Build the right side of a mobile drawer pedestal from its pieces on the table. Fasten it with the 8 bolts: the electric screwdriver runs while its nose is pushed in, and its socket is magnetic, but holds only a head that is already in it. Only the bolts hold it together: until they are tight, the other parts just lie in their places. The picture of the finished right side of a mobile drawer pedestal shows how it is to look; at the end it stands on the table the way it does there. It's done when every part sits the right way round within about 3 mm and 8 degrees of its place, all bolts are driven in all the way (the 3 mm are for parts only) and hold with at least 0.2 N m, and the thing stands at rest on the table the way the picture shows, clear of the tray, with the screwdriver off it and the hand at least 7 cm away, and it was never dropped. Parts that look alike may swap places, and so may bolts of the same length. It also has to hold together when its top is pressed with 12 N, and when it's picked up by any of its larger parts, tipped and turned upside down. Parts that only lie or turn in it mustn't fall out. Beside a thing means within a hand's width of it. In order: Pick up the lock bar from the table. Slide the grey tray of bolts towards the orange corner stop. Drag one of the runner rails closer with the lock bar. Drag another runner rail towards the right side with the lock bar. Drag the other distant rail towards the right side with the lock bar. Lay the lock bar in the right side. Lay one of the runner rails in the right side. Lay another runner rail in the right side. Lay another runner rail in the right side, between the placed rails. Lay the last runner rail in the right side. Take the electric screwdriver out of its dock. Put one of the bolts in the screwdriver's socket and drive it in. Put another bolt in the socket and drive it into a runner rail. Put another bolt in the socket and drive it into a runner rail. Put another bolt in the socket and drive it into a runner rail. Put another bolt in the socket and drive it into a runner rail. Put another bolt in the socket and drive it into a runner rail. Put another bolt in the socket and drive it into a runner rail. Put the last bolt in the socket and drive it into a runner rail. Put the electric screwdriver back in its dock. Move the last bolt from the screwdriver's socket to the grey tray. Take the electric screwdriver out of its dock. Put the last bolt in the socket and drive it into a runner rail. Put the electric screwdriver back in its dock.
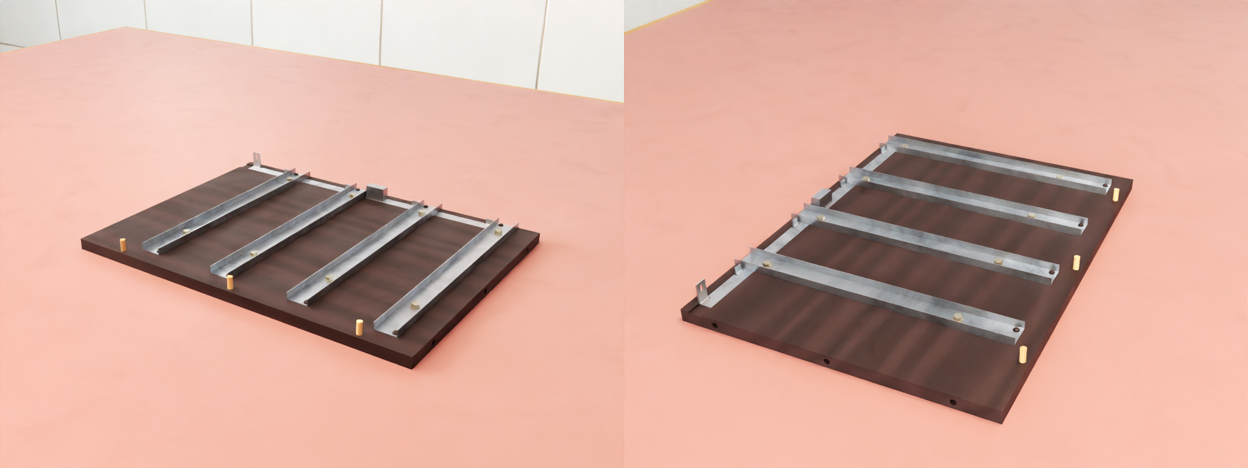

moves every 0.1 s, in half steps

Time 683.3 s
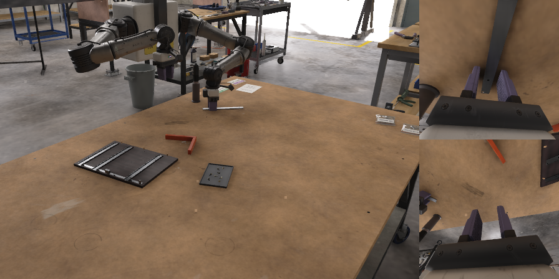C525 R455614645500600499436500423033e378588625 L506673714502600500514500401036e548608780

L502498501
hold
hold
hold
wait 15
L500492500
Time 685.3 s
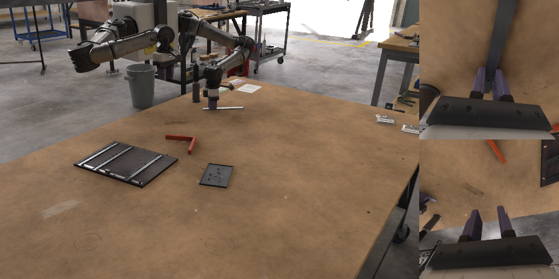C525 R455614645500600499436500423033e378588625 L506672714502600500514500401018e548608780

L501476498
R504498502504500497508 L502450496499500502500
R510496507508500493500 L500426496496502503500
R522492515515500487500 L497416492485506504500e517456515
R533488525524500483500 L494418488470512508500
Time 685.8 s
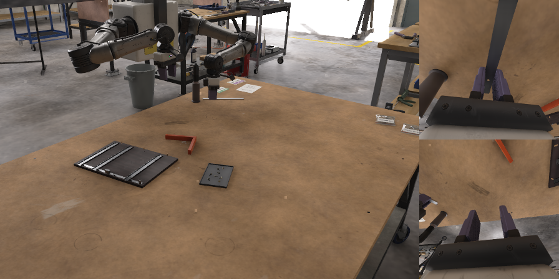C525 R457613647505600505436507423041e378588625 L506659713500600495513495401018e550601782

R543484534533500474500 L495420487456518512500
R556478545542500465500 L494412484443524517500
R569472551550500460500 L493404483436528518500
R577466557558500454500 L491400482432528521500e510496589
R580460561559500451500 L492398480430528520500
